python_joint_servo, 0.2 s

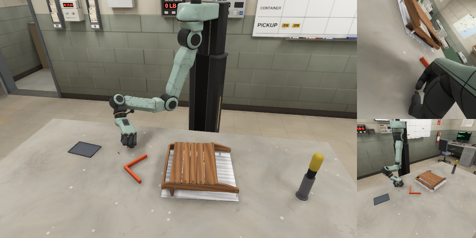R joints 18 18 95 45 -100 -91, 611 -15 0, 29 4 -95, 14 99 9, 3, tips 22 40 128, 24 72 130, 8 52 89, -13 48 80. Torso joints 537. Base. Camera 1147 823 768, -64 -56 -53, -65 76 -1
arm.servo_j([0.310, 0.306, 1.664, 0.784, -1.740, -1.595])
arm.gripper.move(0.003)
arm.move_thumb(0.022, 0.040, 0.128)
arm.move_index(0.024, 0.072, 0.130)
arm.move_middle(0.008, 0.052, 0.089)
arm.move_ring(-0.013, 0.048, 0.080)
torso.move(0.537)
base.move(0.000, 0.000, 0.000)

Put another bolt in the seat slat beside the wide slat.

arm.servo_j([0.310, 0.306, 1.663, 0.783, -1.739, -1.596])
arm.gripper.move(0.000)
arm.move_thumb(0.022, 0.044, 0.129)
arm.move_index(0.024, 0.069, 0.131)
